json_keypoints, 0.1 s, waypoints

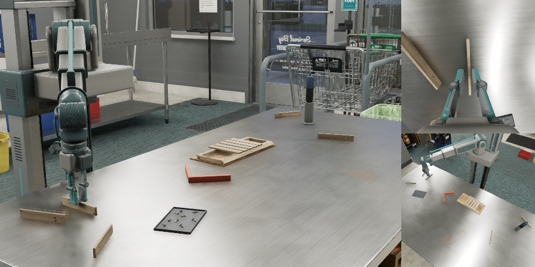R 565 -461 37, -1 0 -100, 3 100 0, 17. Base. Camera 1687 -1411 578, -58 78 -25, 81 59 -1
{"arm": {"points": [565.6, -460.7, 157.0, 564.2, -479.5, 37.1, 565.5, -442.1, 37.0]}, "base": [0.0, 0.0, 0.000]}

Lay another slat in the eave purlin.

{"arm": {"points": [564.7, -467.4, 147.8, 563.9, -485.7, 27.7, 565.2, -448.3, 27.8]}, "base": [-0.1, 0.6, 0.000]}
